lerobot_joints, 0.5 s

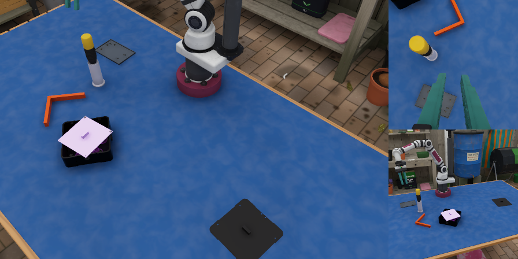R joints 69 24 82 -6 88 58, 231 -375 277, 32 9 -94, 37 -93 3, 24. Camera 776 697 961, -47 -44 -77, -68 73 0
{"j1.pos": 68.7, "j2.pos": 23.9, "j3.pos": 81.5, "j4.pos": -5.7, "j5.pos": 88.0, "j6.pos": 58.3, "grip.pos": 29}

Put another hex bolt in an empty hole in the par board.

{"j1.pos": 71.3, "j2.pos": 31.6, "j3.pos": 83.9, "j4.pos": -15.9, "j5.pos": 76.6, "j6.pos": 58.9, "grip.pos": 30}
